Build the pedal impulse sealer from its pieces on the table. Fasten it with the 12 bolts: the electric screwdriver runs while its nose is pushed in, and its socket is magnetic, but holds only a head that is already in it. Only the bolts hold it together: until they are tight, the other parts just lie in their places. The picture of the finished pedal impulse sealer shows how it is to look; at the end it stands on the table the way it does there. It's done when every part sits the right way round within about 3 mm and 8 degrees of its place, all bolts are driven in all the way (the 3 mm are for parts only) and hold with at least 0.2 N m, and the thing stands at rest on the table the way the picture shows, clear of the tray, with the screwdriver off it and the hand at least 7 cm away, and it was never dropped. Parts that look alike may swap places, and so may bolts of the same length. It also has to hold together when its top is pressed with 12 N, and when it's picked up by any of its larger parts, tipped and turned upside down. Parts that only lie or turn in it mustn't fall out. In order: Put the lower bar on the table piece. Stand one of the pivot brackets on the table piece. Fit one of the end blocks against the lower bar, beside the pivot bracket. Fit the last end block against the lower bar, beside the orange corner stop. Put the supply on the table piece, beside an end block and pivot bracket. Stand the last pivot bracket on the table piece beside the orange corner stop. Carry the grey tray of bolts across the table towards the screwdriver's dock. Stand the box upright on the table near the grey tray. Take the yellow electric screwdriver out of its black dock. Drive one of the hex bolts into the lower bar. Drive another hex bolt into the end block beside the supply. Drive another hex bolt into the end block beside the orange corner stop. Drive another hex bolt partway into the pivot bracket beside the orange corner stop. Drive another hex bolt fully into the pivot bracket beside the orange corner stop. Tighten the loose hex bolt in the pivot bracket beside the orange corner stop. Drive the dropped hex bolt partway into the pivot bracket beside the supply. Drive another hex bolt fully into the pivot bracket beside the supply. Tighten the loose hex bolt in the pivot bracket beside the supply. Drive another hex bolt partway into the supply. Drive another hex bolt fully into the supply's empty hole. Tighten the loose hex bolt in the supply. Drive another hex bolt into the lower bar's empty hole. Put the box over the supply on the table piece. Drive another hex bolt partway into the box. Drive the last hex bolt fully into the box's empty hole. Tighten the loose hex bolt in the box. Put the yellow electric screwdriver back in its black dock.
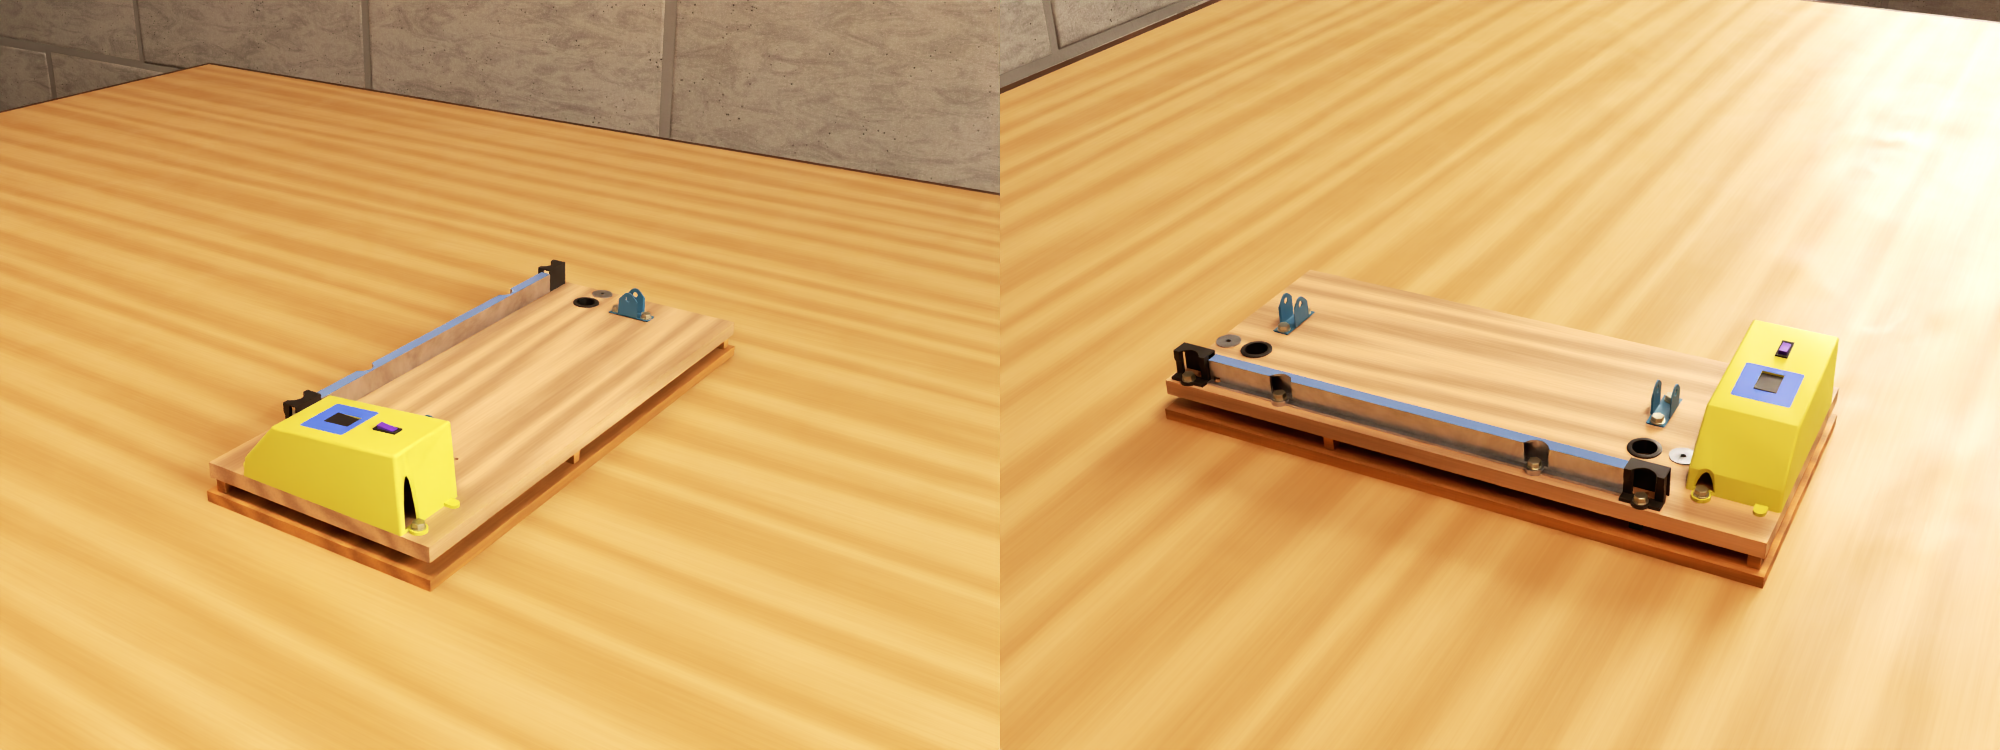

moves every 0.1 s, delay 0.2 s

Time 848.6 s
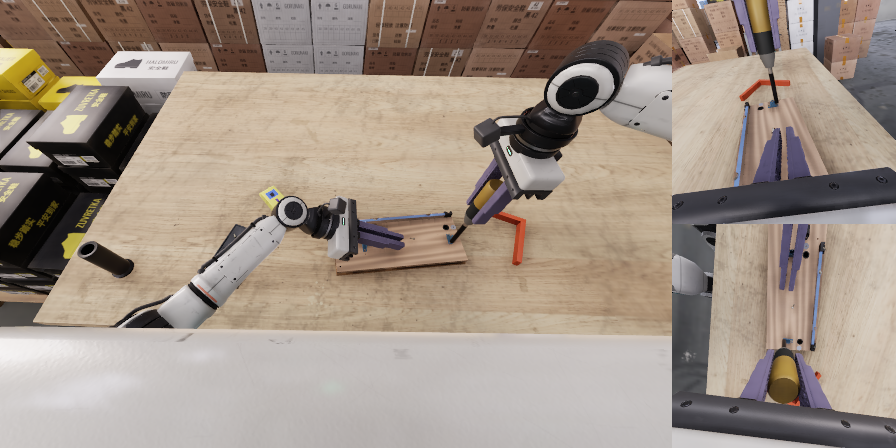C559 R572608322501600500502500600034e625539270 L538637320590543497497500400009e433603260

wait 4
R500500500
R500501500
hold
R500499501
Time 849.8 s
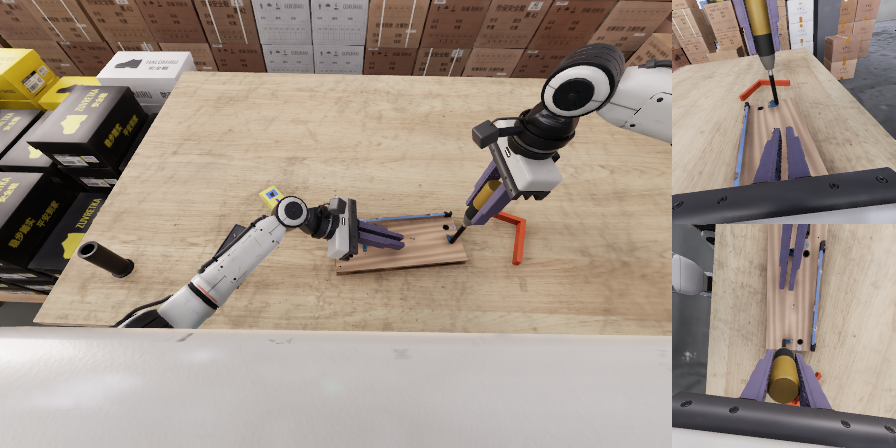C559 R572609322501600499502501600034e625539270 L538637320590543497497500400009e433603260

R502500499
R502500500
R501500501
R499500502
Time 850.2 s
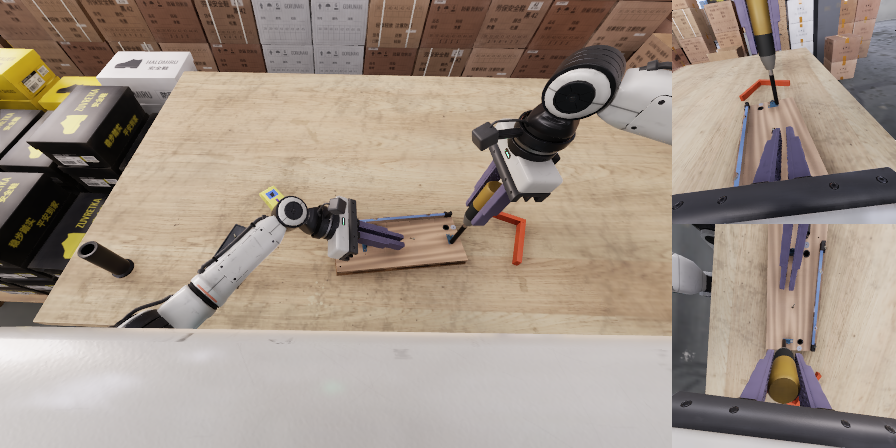C559 R572609322501600500502500600034e625539269 L538637320590543497497500400009e433603260

hold
R499499500
R500499499
hold
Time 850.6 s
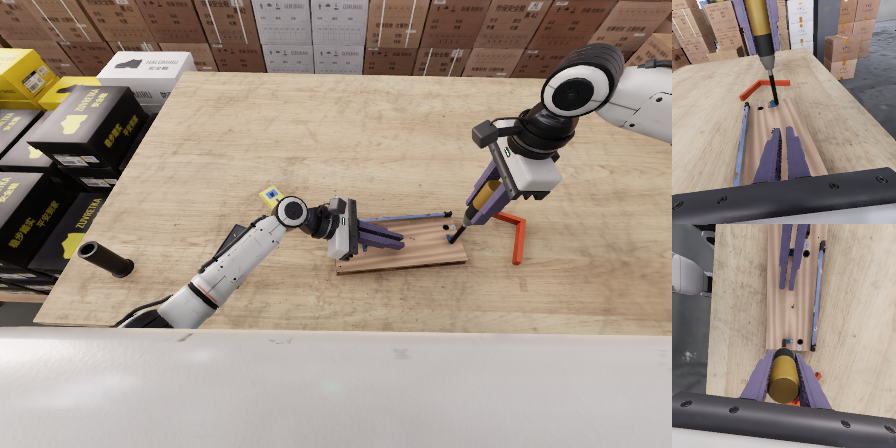C559 R572609322501600499502501600034e625539270 L538637320590543497497500400009e434603260

R500499500500500501500
hold
hold
hold
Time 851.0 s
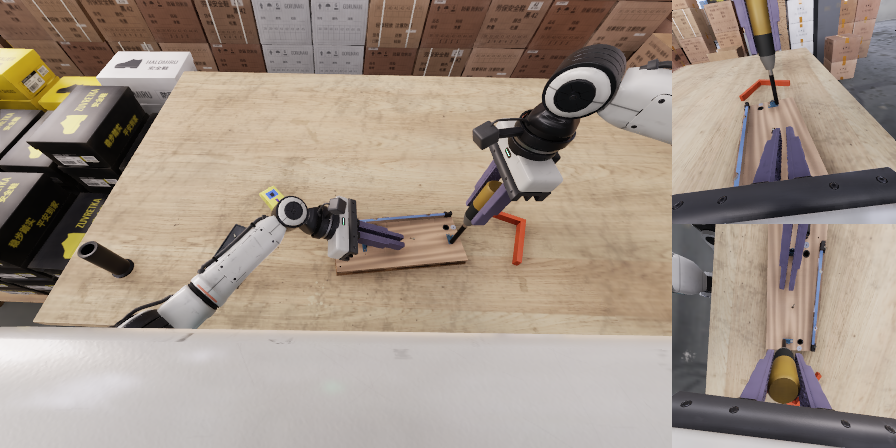C559 R572609322500600500502500600034e625539270 L538637320590543497497500400009e433603260

R499501500
R499504500
R500505500
hold
hold
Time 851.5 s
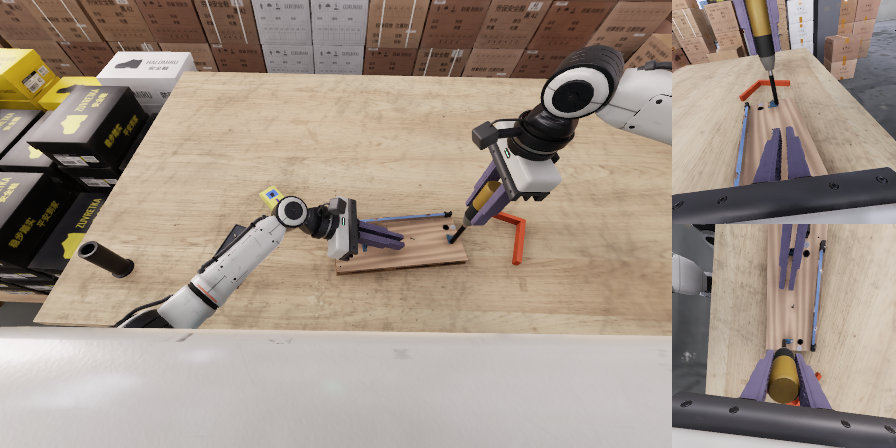C559 R572609322501600500502500600034e625540270 L538637320590543497497500400009e434603261

R499504499
hold
hold
R500504500
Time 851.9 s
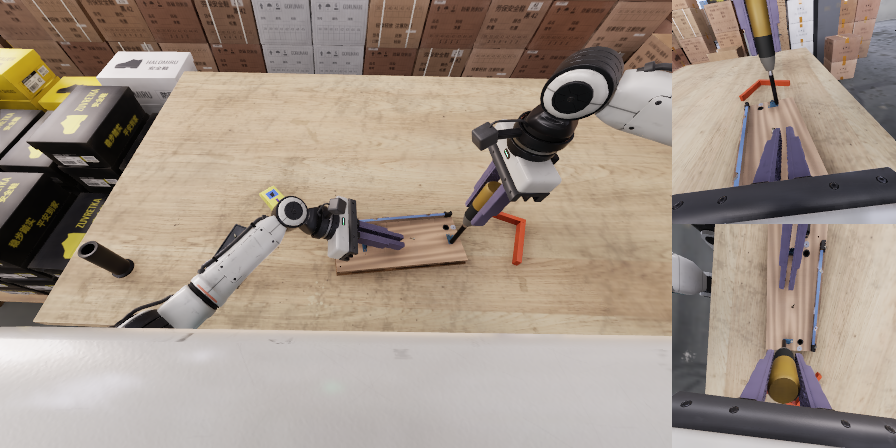C559 R572609322501600500502500600034e625540270 L538637320590543497497500400009e434603261

hold
hold
hold
R499502500
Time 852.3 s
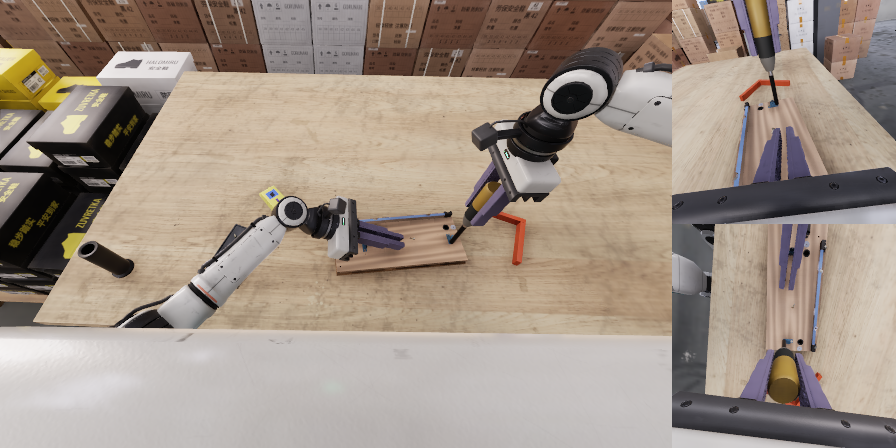C559 R572610322501600500502500600034e625540270 L538637320590543497497500400009e434603261

R499499500
R500498500
hold
hold
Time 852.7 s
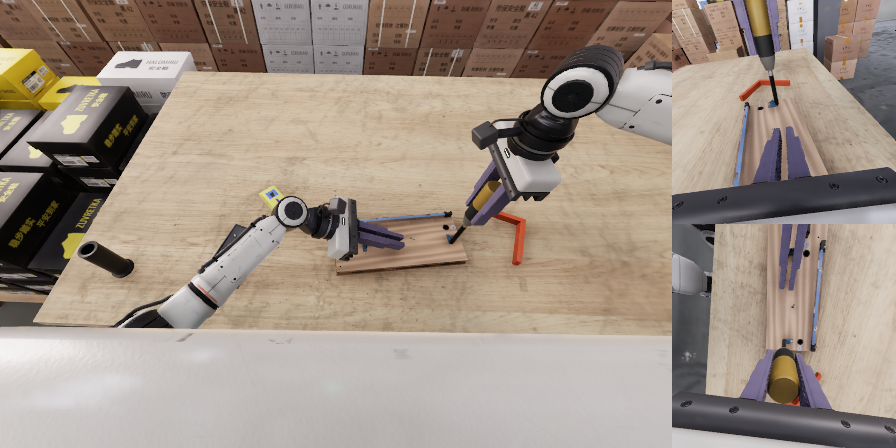C559 R572609322501600500502500600034e625540270 L538637320590543497497500400009e434603260

hold
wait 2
R499501500
R499504500
R500506500
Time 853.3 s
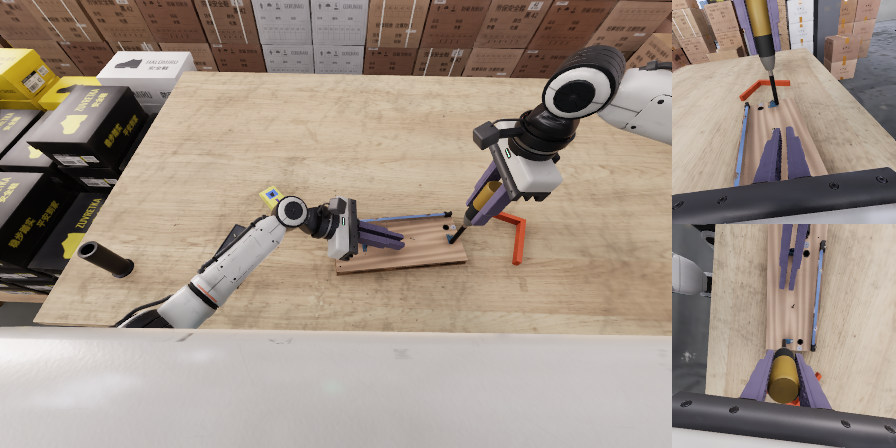C559 R572609322500600500502500600034e625540270 L538637320590543497497500400009e433603260

R500505500
hold
R499504500
hold
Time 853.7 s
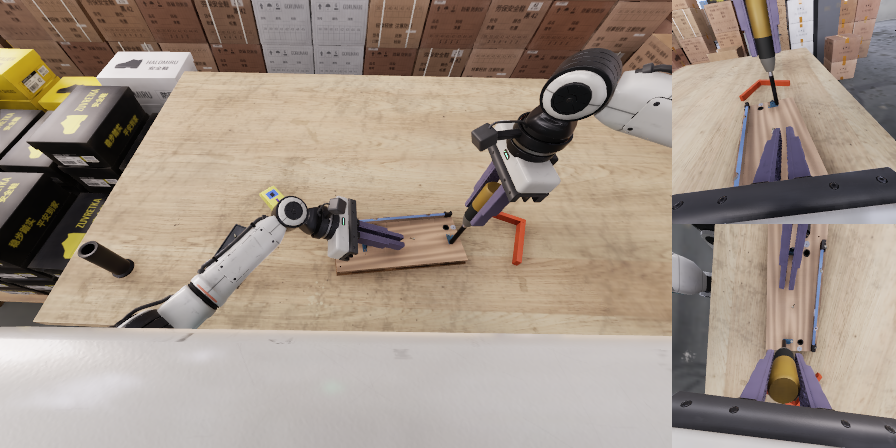C559 R572610322500600500502500600034e625540270 L538637320590543497497500400009e434603261

hold
R500504499
hold
hold
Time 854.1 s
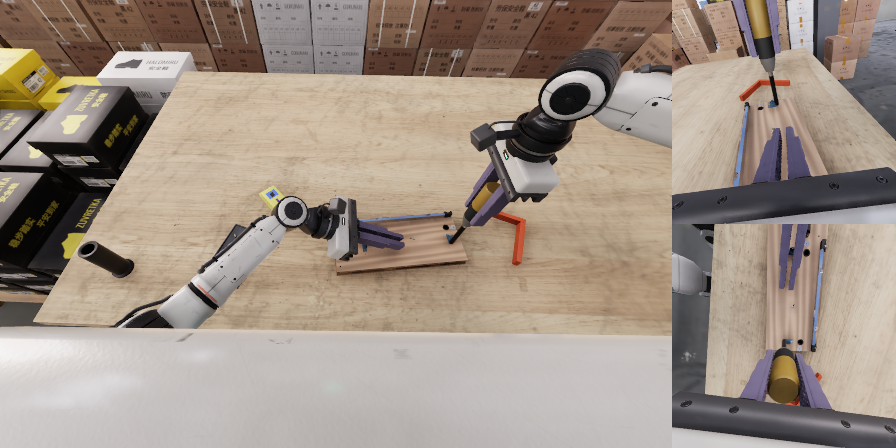C559 R572610322501600500502500600034e625540270 L538637320590543497497500400009e434603261

hold
R499504500
hold
hold
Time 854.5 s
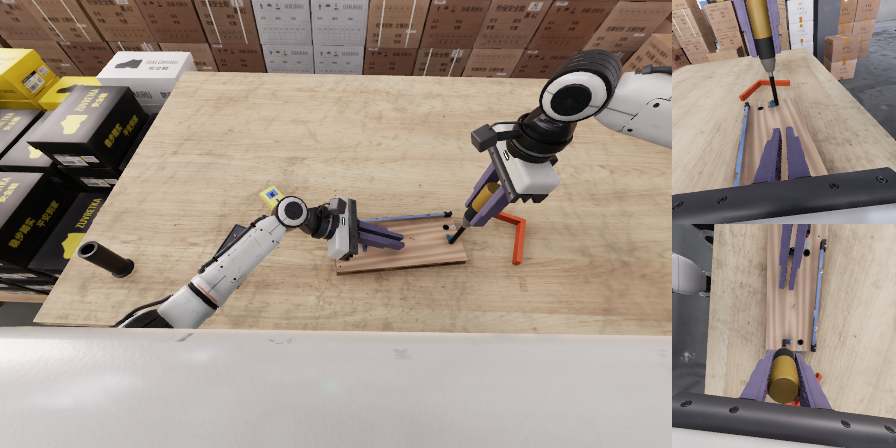C559 R572610322501600500502500600034e625540270 L538637320590543497497500400009e434603261

R500504500
hold
hold
hold
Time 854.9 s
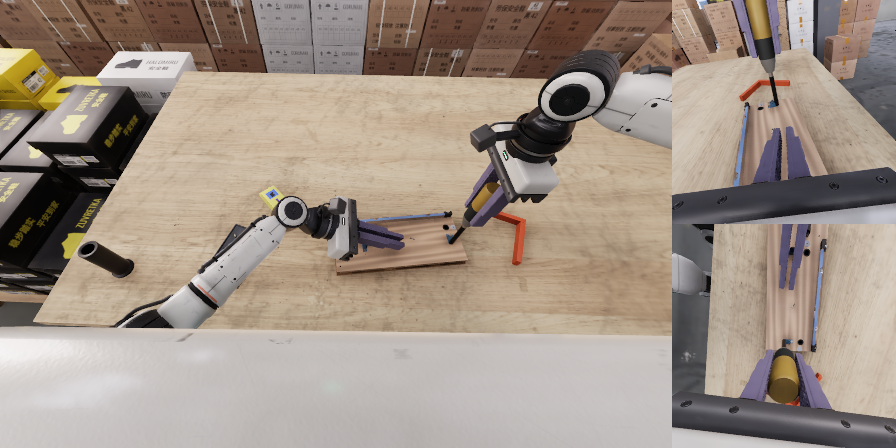C559 R572610322501600500502500600034e625540270 L538637320590543497497500400009e434603261

hold
R500505500
R500504500
R500502500
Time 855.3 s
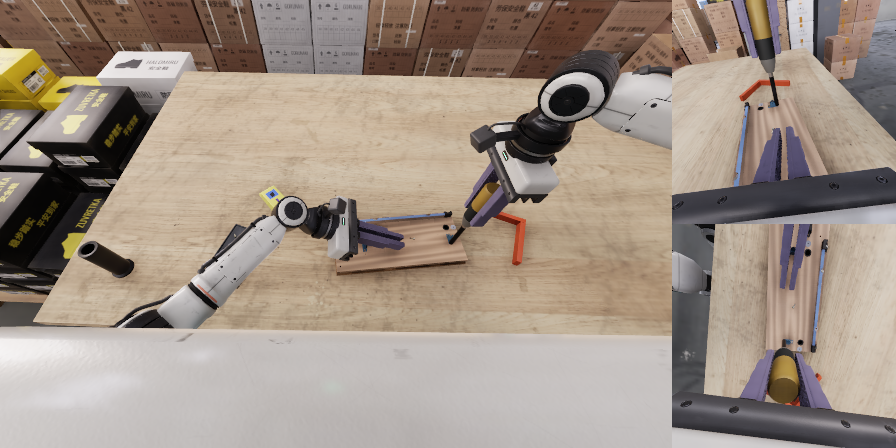C559 R572610322501600500501500600034e625540270 L538637320590543497497500400009e434603261

R499499500
R499498499
hold
R500500500
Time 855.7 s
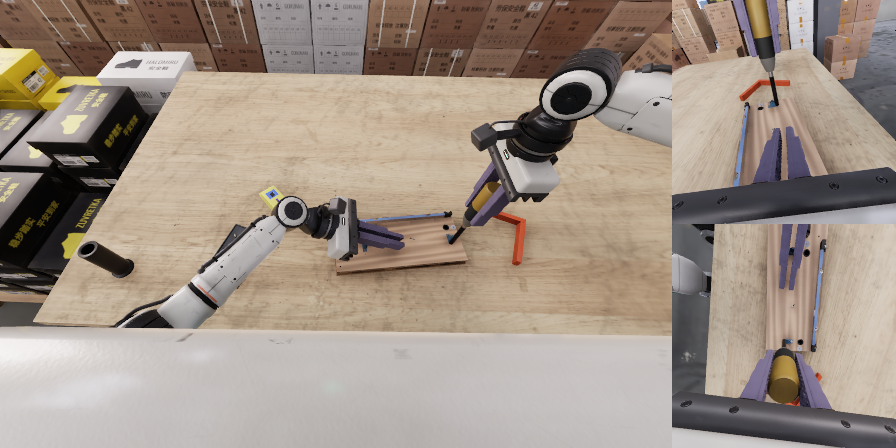C559 R572610322501600500502500600034e625540270 L538637320590543497497500400009e434603261

hold
hold
hold
hold
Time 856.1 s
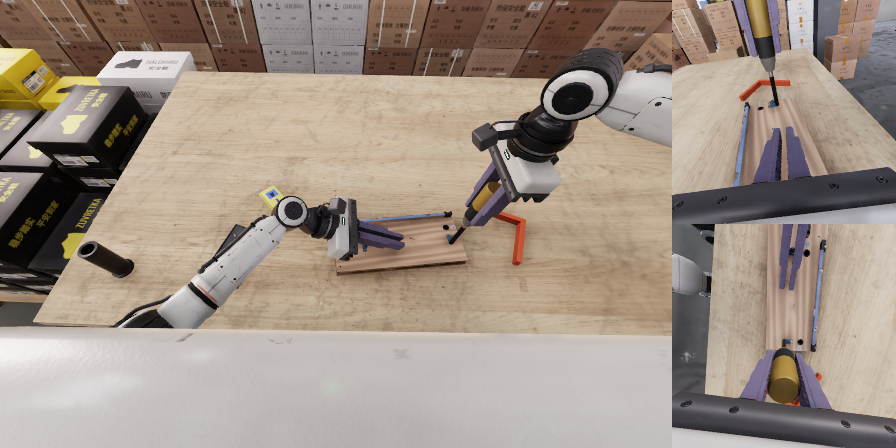C559 R572610322500600500502500600034e625540270 L538637320590543497497500400009e433603260

hold
hold
hold
hold
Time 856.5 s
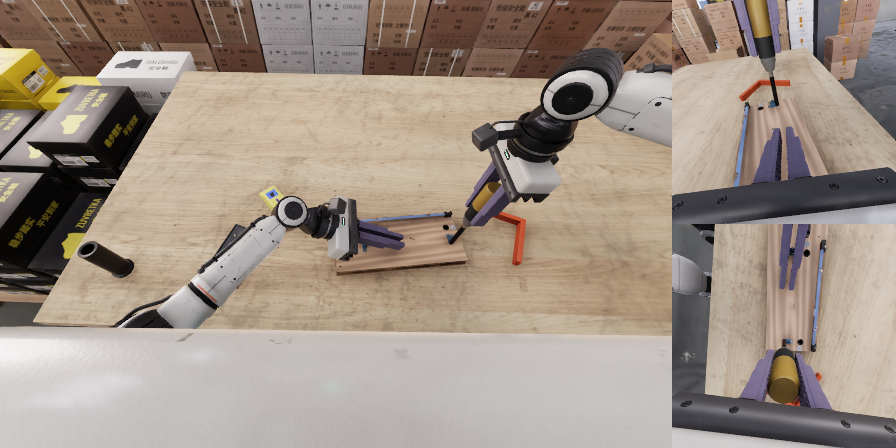C559 R572610322500600500502500600034e625540270 L538637320590543497497500400009e433603260

hold
hold
hold
hold
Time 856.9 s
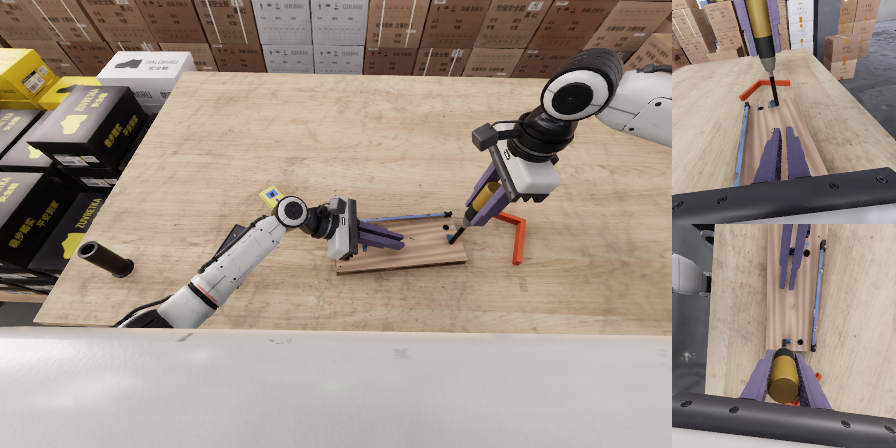C559 R572610322500600500502500600034e625540270 L538637320590543497497500400009e433603260

hold
hold
hold
hold
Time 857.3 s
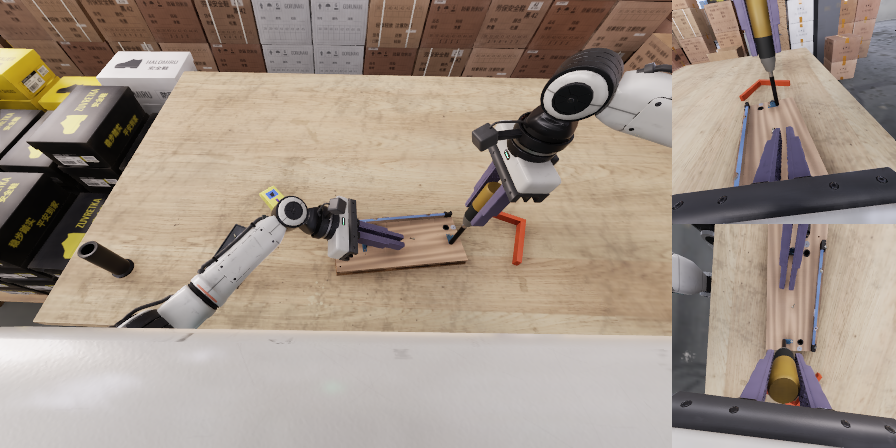C559 R572610322500600500502500600034e625540270 L538637320590543497497500400009e433603260

hold
hold
hold
hold
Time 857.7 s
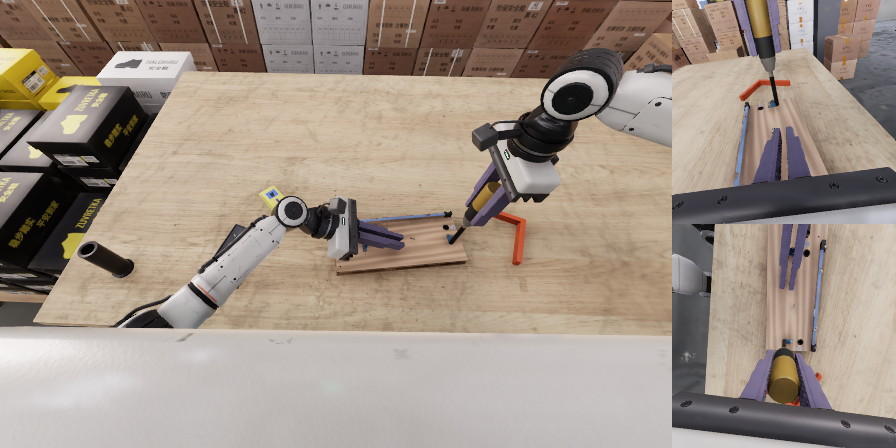C559 R572610322500600500502500600034e625540270 L538637320590543497497500400009e433603260

hold
hold
hold
hold
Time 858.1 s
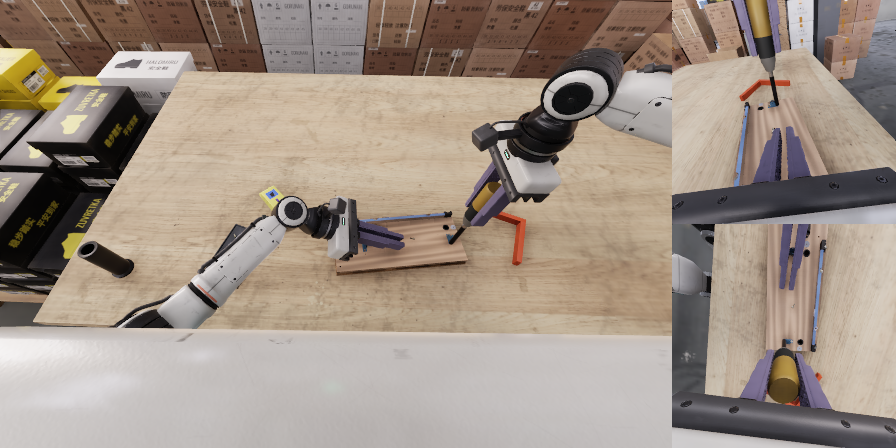C559 R572610322500600500502500600034e625540270 L538637320590543497497500400009e434603260

L500499500
L500495500
L500493500
L500497500
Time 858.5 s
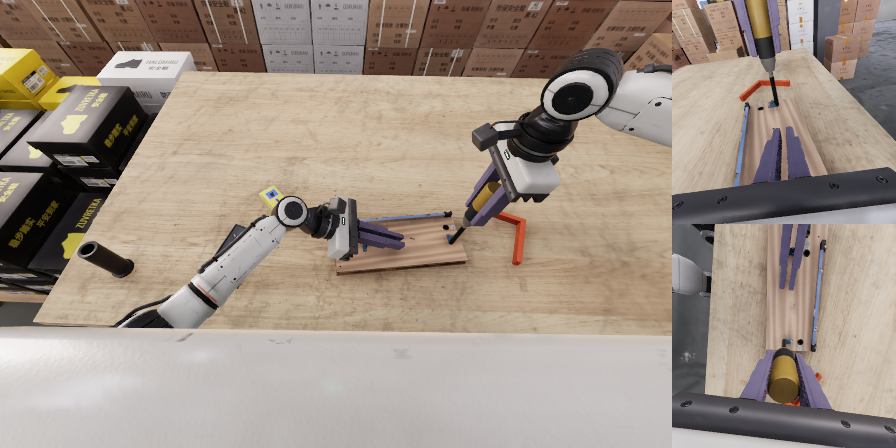C559 R572610322500600500502500600034e625540270 L538636320590543497497500400009e433603260

L500504500
L500512500
L500516500
L500513500
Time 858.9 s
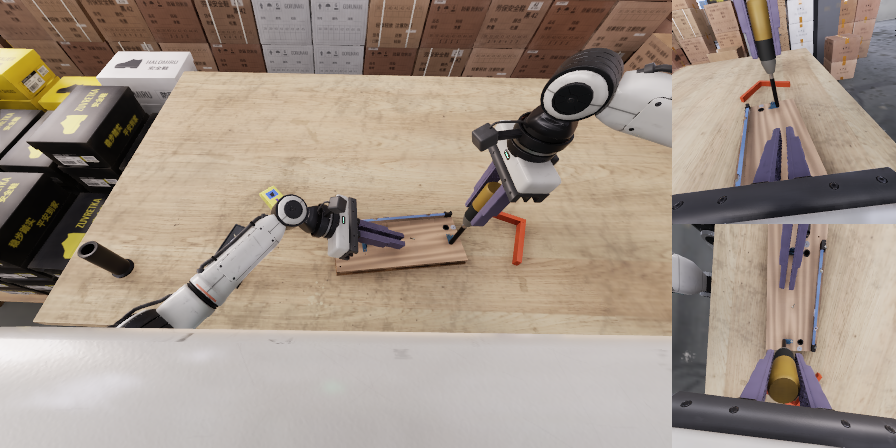C559 R572610322500600500502500600034e625540270 L538636320590543497496500400009e433603261

L500507501
R499499500 L500503501
R499497500
R499493500
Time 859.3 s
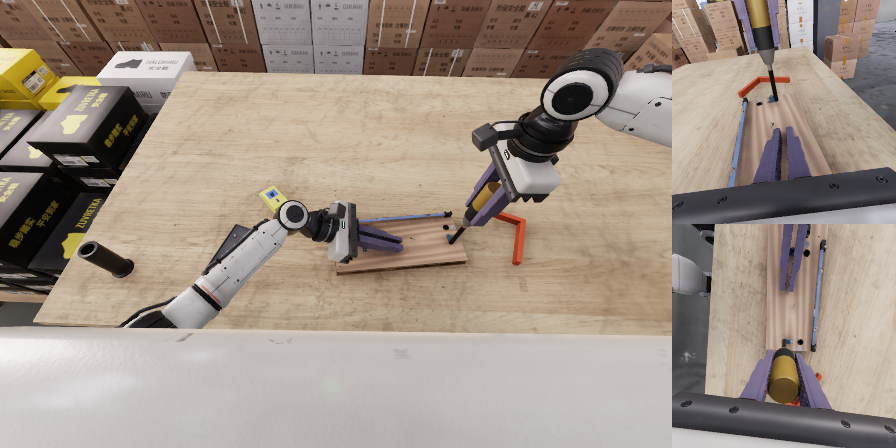C559 R572610322500600500502500600034e625540270 L539641320590543497496500400009e435603260

R500489500
R500487500
R500489500
R500491502
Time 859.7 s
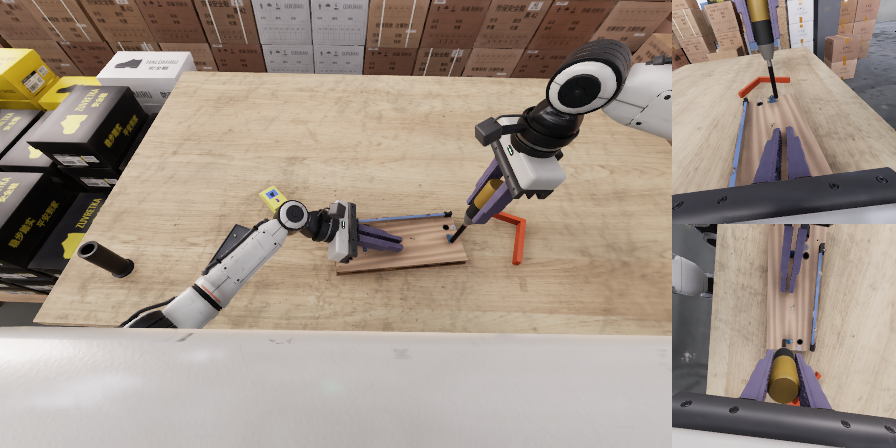C559 R572607322500600500502500600034e625539270 L539641320590543497496500400009e435603260

R500493505
R499495509
R499499511
R499504510
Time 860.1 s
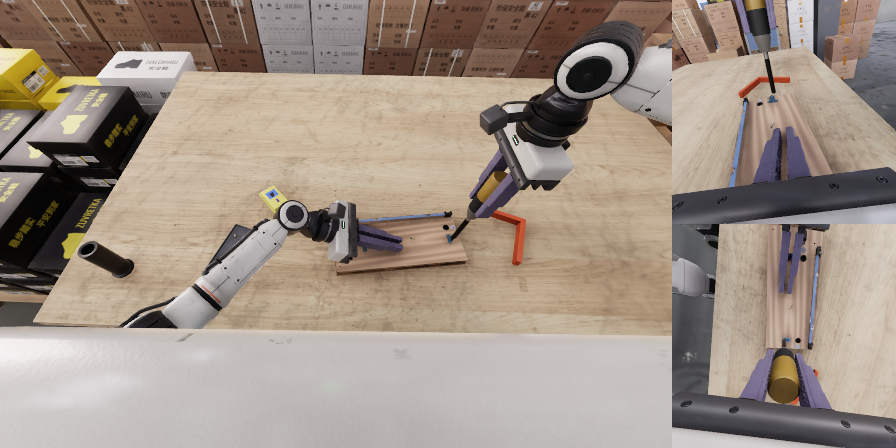C559 R572603324500600500502500600034e625538270 L539641320590543497497500400009e435603260

R499508507
R500507503
R501505501
hold
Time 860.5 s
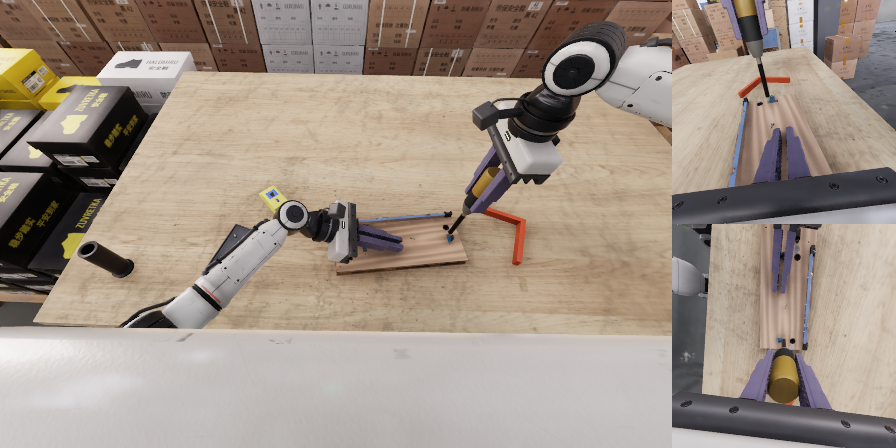C559 R571606327500600500502500600034e623539273 L539641320590542497497500400009e435603260

hold
hold
hold
hold
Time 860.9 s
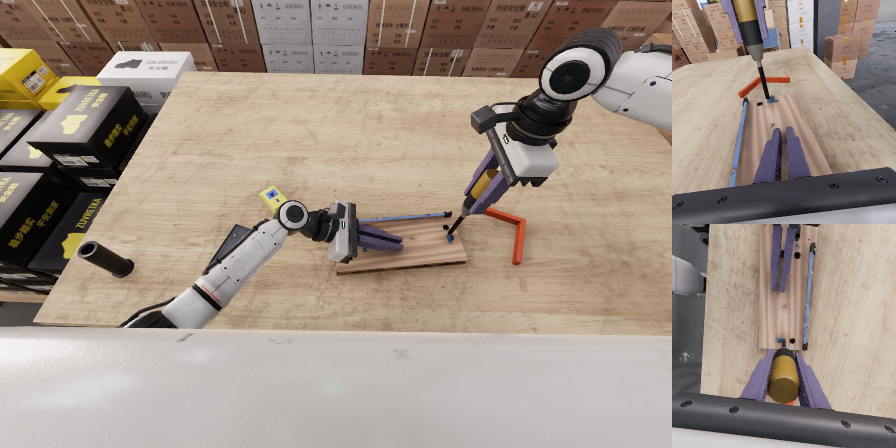C559 R571607327500600500502500600034e623540273 L539641320590542497497500400009e435603260

hold
hold
hold
hold
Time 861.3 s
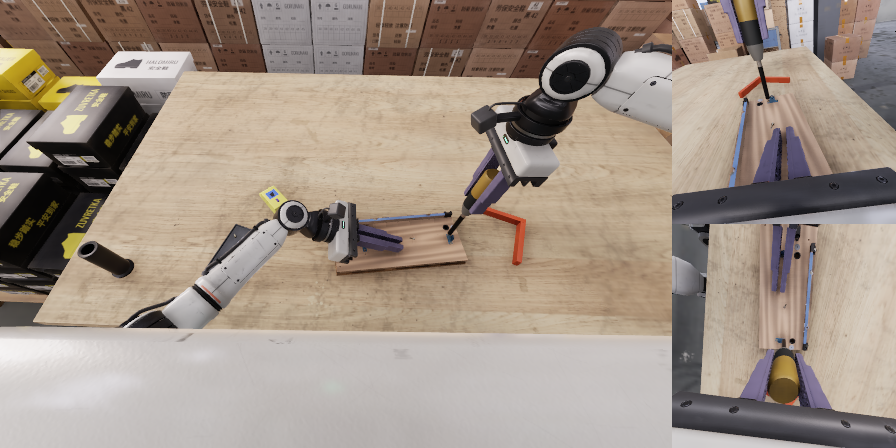C559 R571607327500600500502500600034e623540273 L539641320590542497497500400009e435603260

hold
hold
R500500500
R500502500
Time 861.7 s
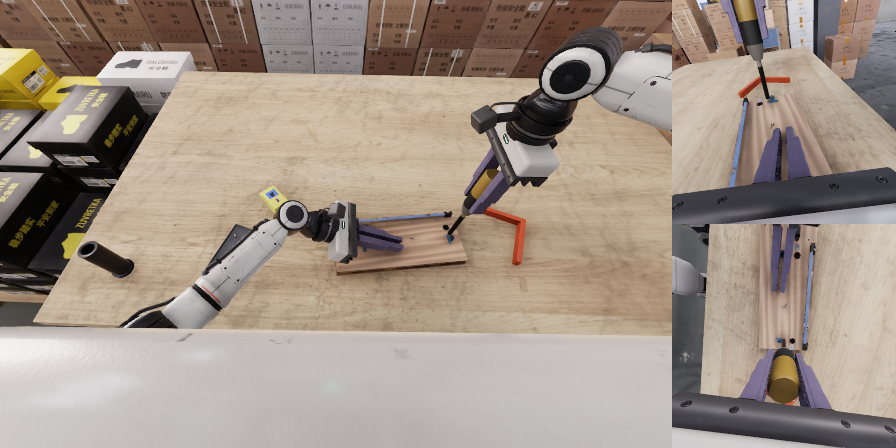C559 R571607327500600500502500600034e623540273 L539641320590542497497500400009e435603260

R500503500
R500503500
R500504500
R501505499e500498501
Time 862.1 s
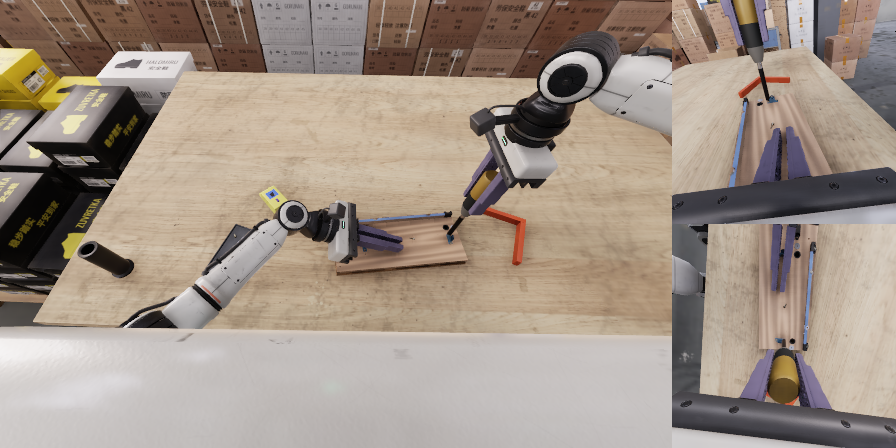C559 R571608327500600500502500600034e623540273 L539641320590542497497500400009e435603260

R501505500 Le498501502
hold
R500504500
R499502500
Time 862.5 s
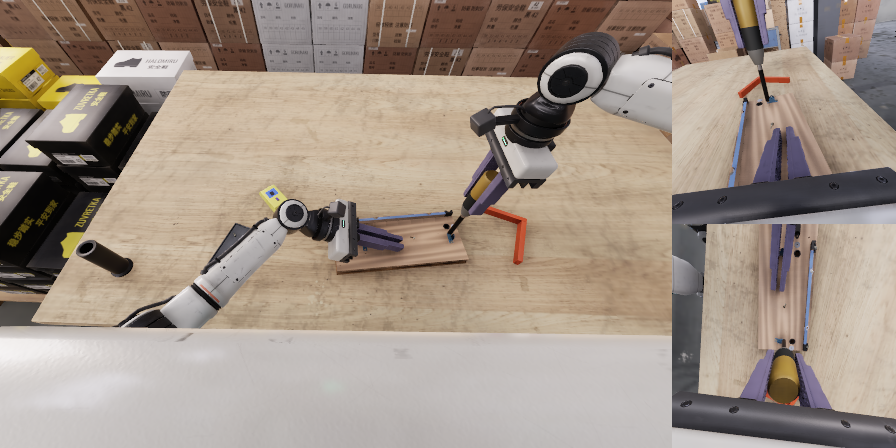C559 R572608328500600500502500600034e623539273 L539640320590543497497500400009e435603260

R499502499
R500502499500500500500
R501503499
hold
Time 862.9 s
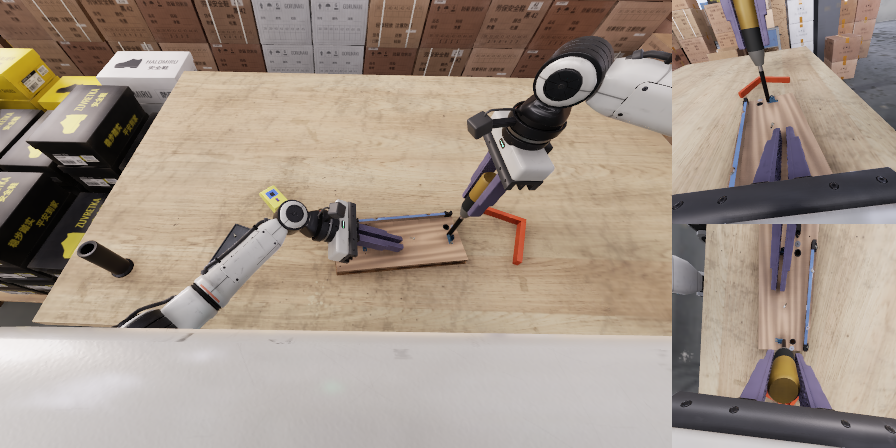C559 R571609327501600500502500600034e623539273 L539640320590543497497500400009e435603261

R501502500
R500500500
R500499500
hold
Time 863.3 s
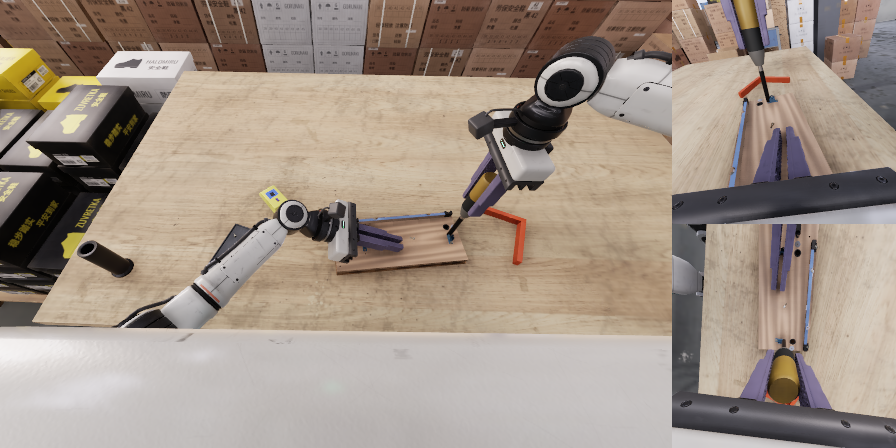C559 R571609328500600500502500600034e623539273 L539640320590543497497500400009e435603261

hold
hold
hold
hold
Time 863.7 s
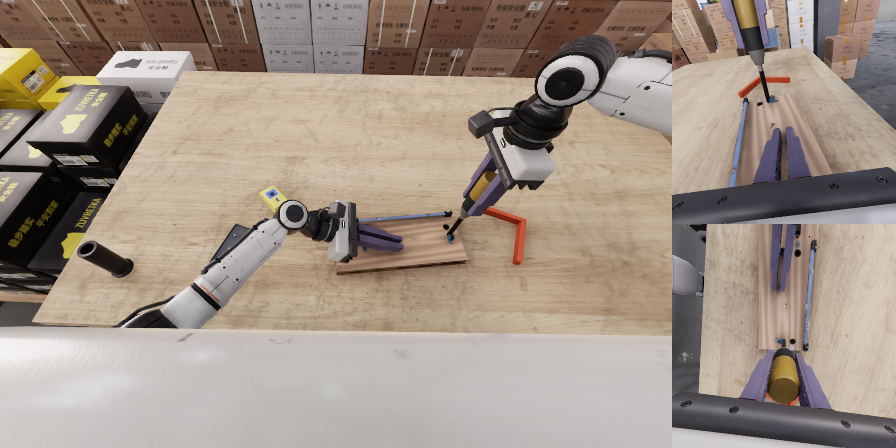C559 R571609327500600500502500600034e623538273 L539640320590543497497500400009e434603261

R500502500
R500505500
R500506500
R501505500
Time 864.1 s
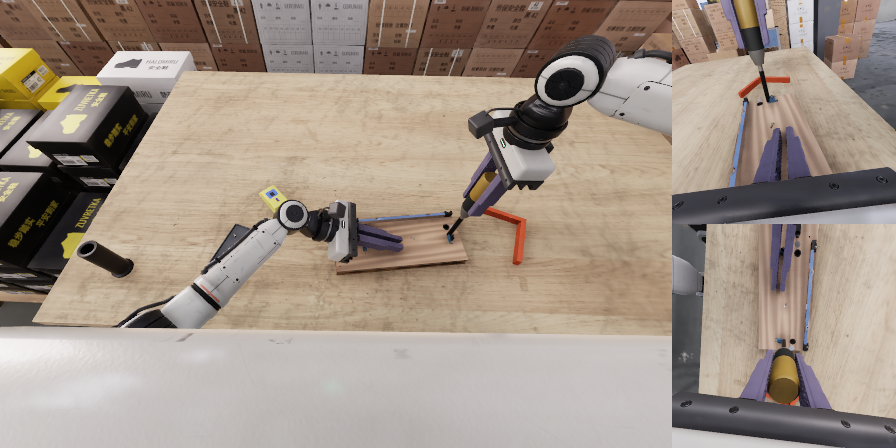C559 R571609327500600500502500600034e623539273 L539640320590543497497500400009e435603261

hold
hold
R500504500
hold
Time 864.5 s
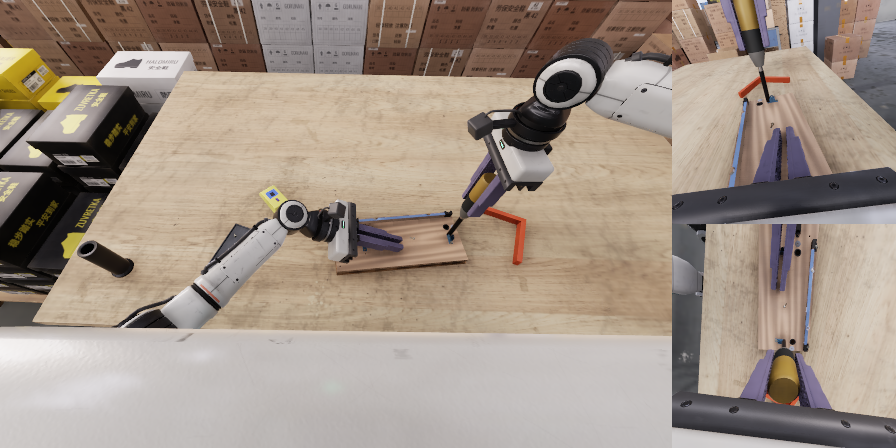C559 R572609328500600500502500600034e623539273 L539640320590543497497500400009e435603261

hold
hold
hold
R501504500
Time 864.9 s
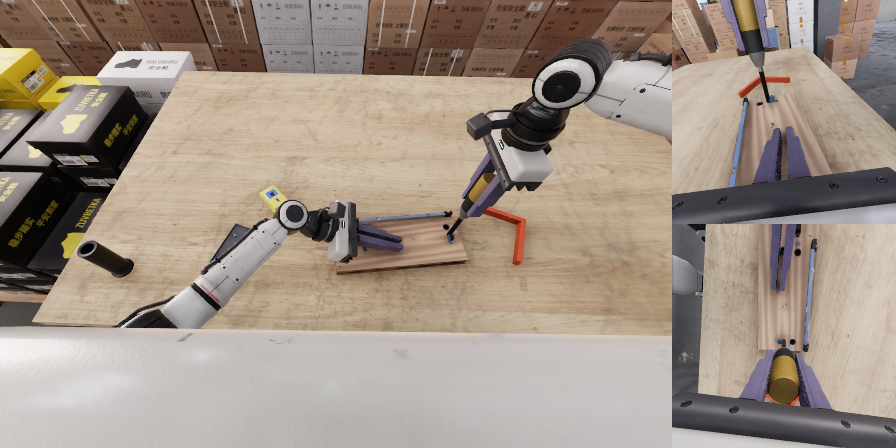C559 R571610328500600500502500600034e623539273 L539640320590543497497500400009e435603261

hold
hold
R500504500
hold
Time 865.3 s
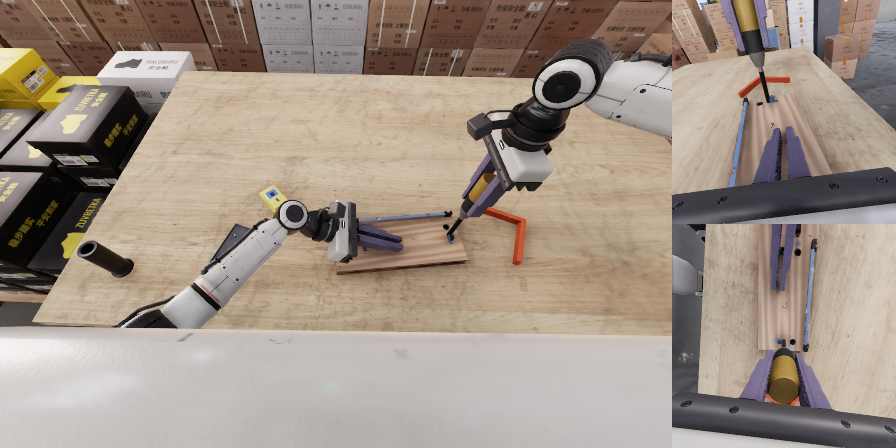C559 R572610328500600500502500600034e623539273 L539640320590543497497500400009e435603261

hold
R500504500
hold
R501504500
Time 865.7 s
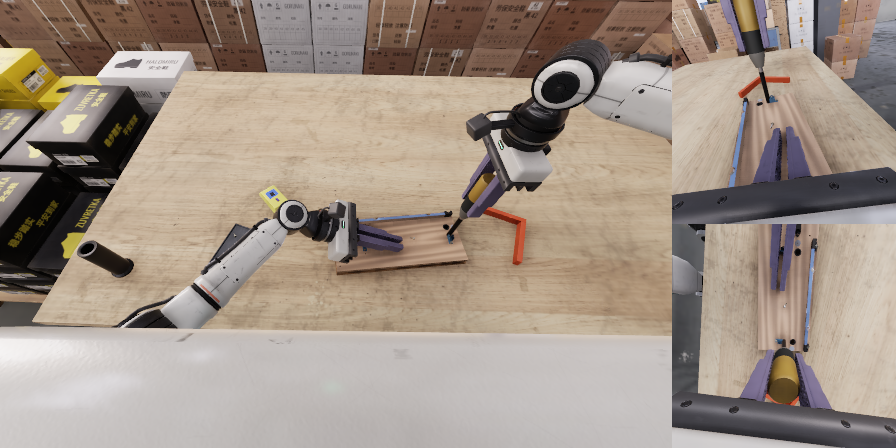C559 R571610328500600500502500600034e623539273 L539640320590543497497500400009e435603261

R501504500
hold
R500502500
R500499500
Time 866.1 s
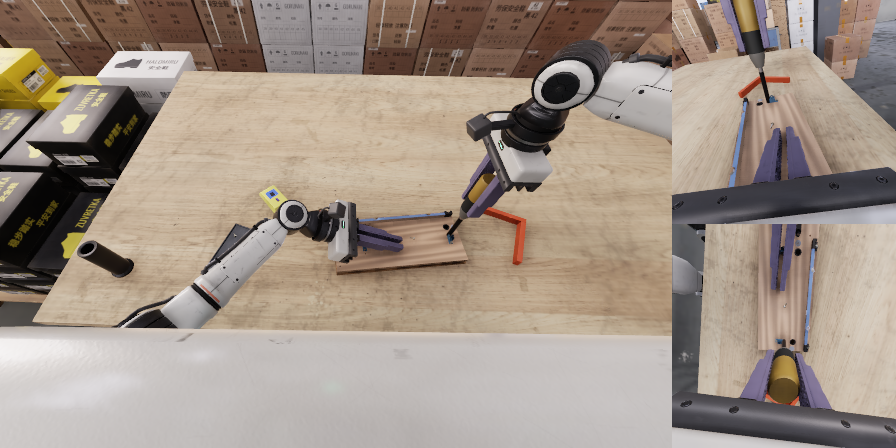C559 R571610328500600500502500600034e623539273 L539640320590543497497500400009e435603261

R500498500
hold
hold
hold
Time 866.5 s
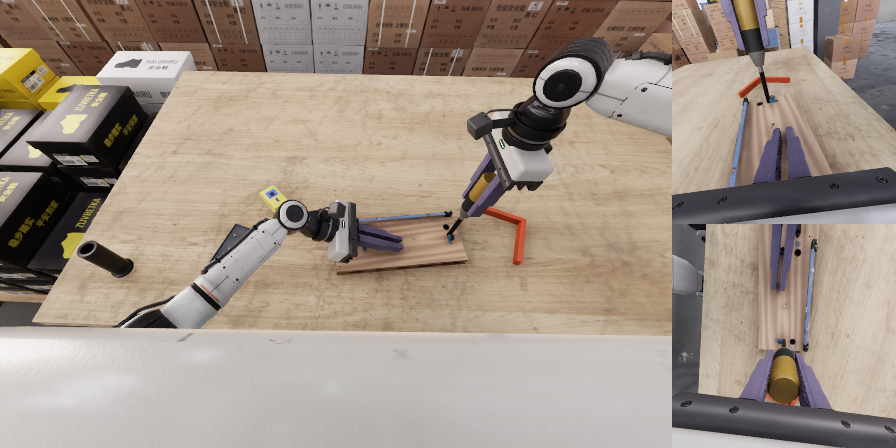C559 R571609327500600500502500600034e623539273 L539640320590543497497500400009e434603261

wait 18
R500499500
hold
R500496500
R500493500
R500489500
R500487500
R500486500
R500485501
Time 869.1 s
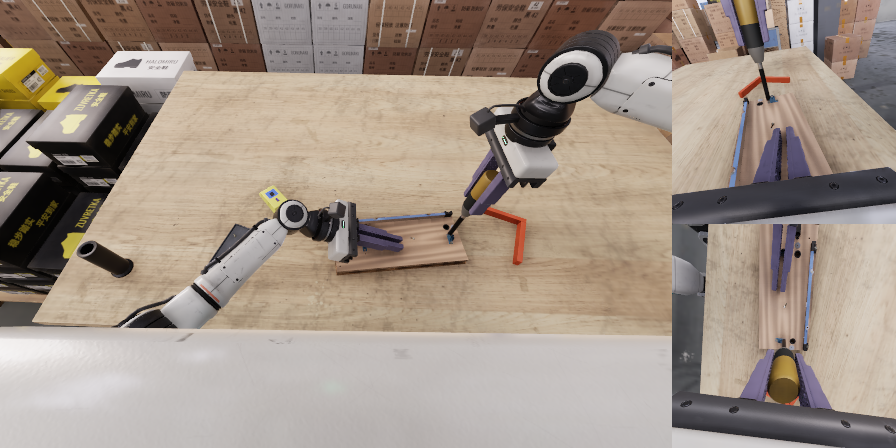C559 R571607327500600500502500600034e623538273 L539640320590543497497500400009e434603261

R500482501
R500478500 L499501499
R500481500 L499499499
R500488500 L500496499
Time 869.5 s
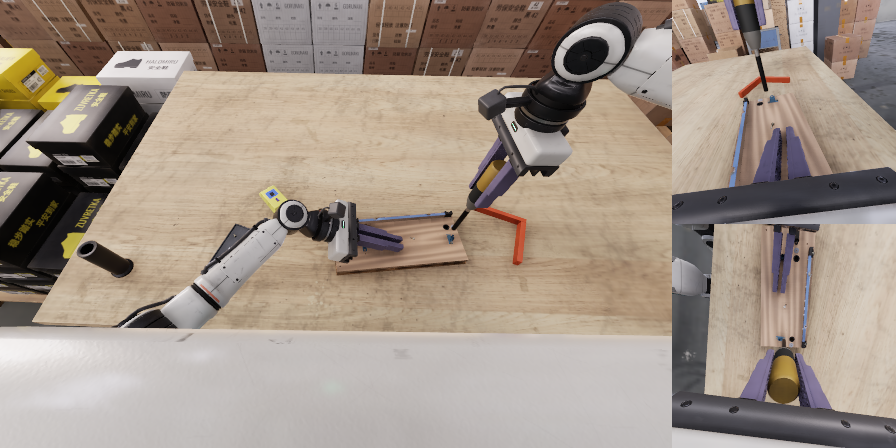C559 R571600327500600500502500600034e623536273 L539640320590543497497500400009e434603260

R500494500 L500494500
L500495500
L500497500
hold
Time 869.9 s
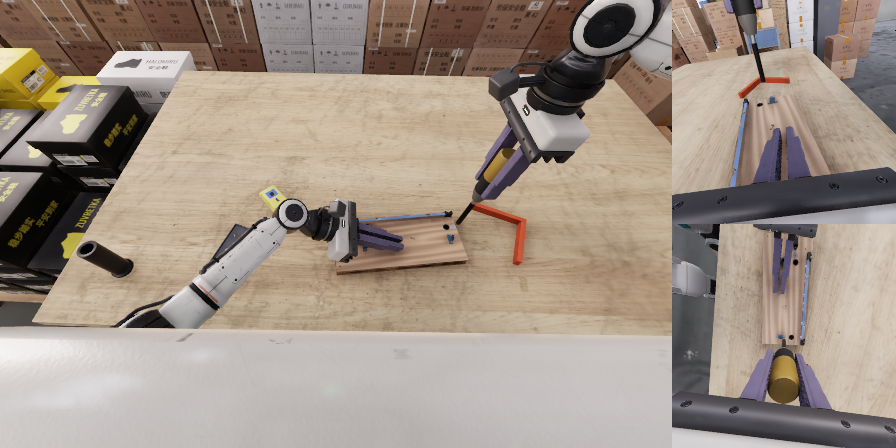C559 R571594327500600500502500600034e623534273 L538639320590543497497500400009e434603260

hold
hold
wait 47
L500498500
L500494500
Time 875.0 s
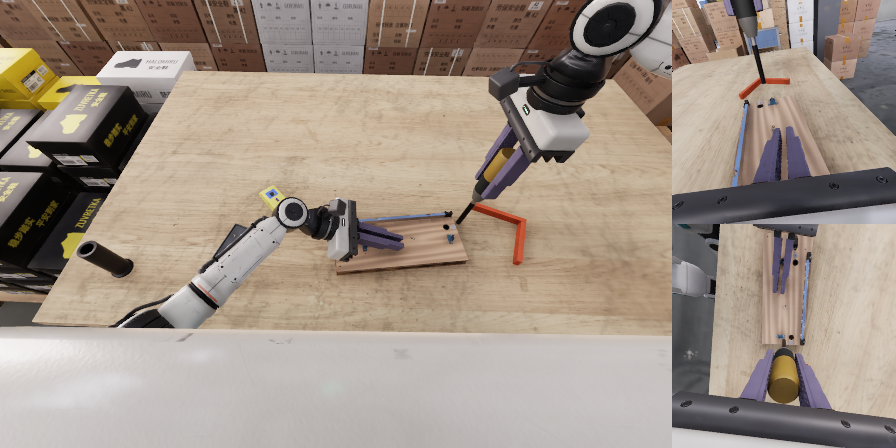C559 R571594327500600500502500600034e623534273 L538638320590543497497500400009e434603261

L497490500500500502500
L493486500499500506500
L484487500499500513503
L472490500499500522500
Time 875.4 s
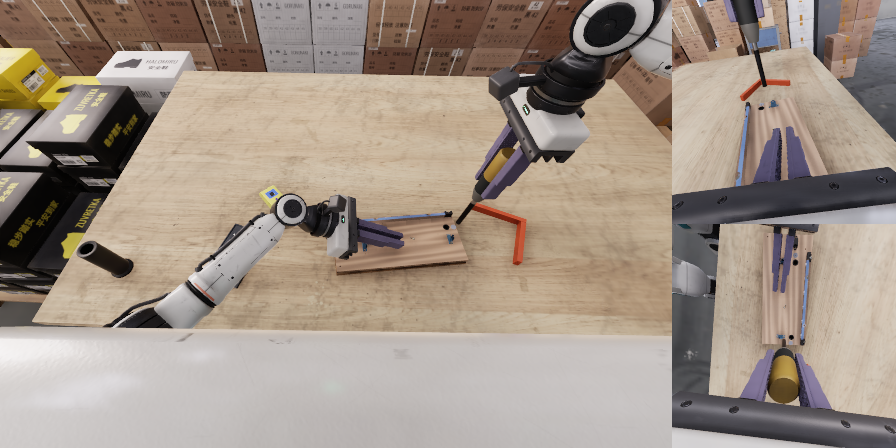C559 R571594327500600500502500600034e623534273 L537635320589546497497499400009e432602261

L460495500498499528500
L451500500498499531500
L446502500498499531500
L444501500498498531500
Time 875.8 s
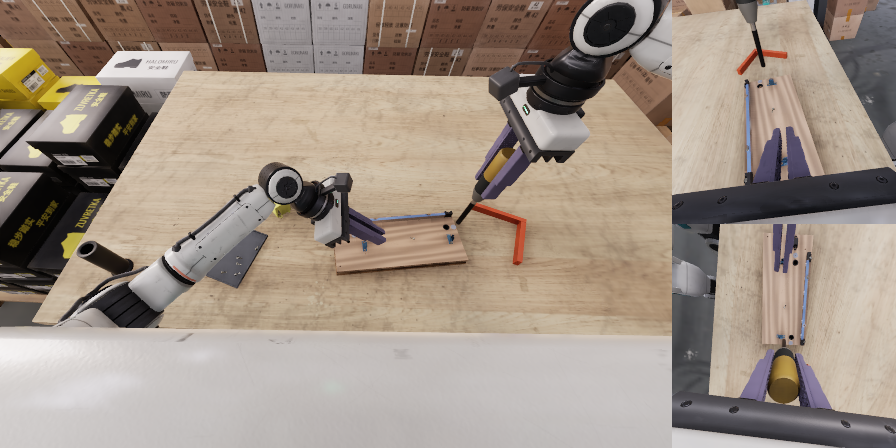C559 R571594327500600500502500600034e623534273 L523631320568573497499497400012e425597269

L443499500498498531500
L443497500498498532500
L446495500499498532500e504478524
L451494500499499531500
